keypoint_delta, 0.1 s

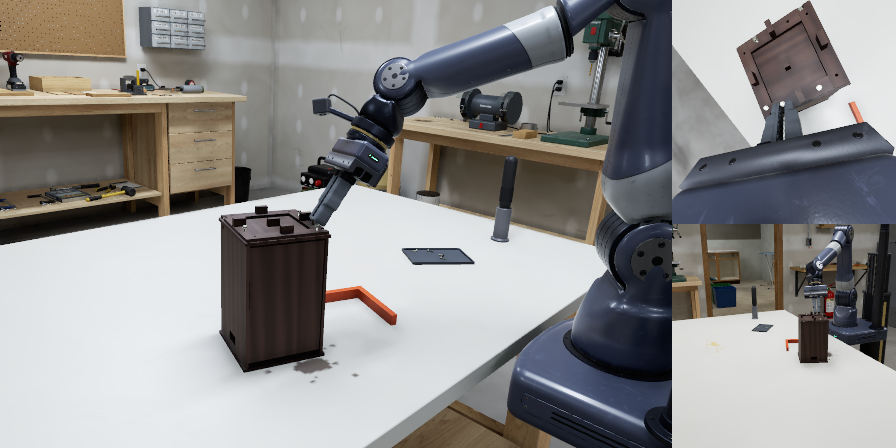R -10 223 781, -49 84 -24, -31 9 95, 6. Base. Camera 436, 2 29 96, 100 -6 0

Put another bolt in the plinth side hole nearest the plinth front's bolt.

R500500500498500506502499495 B500500500
